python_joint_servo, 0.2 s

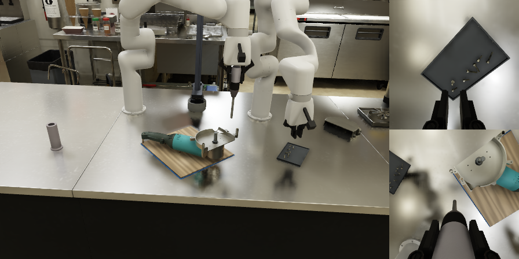R joints 28 17 40 89 -21 73 66, 358 158 304, 18 2 -98, 10 -100 0, 38. L joints -39 -10 28 149 -3 41 5, 402 420 101, -5 11 -99, 24 -96 -12, 15. Camera 1468 48 674, -88 -3 -48, -5 100 3
right.servo_j([0.488, 0.291, 0.703, 1.558, -0.359, 1.281, 1.156])
right.gripper.move(0.038)
left.servo_j([-0.681, -0.170, 0.485, 2.609, -0.061, 0.714, 0.085])
left.gripper.move(0.015)

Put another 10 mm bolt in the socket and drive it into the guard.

right.servo_j([0.488, 0.290, 0.703, 1.555, -0.358, 1.284, 1.155])
right.gripper.move(0.000)
left.servo_j([-0.696, -0.174, 0.507, 2.615, -0.069, 0.708, 0.265])
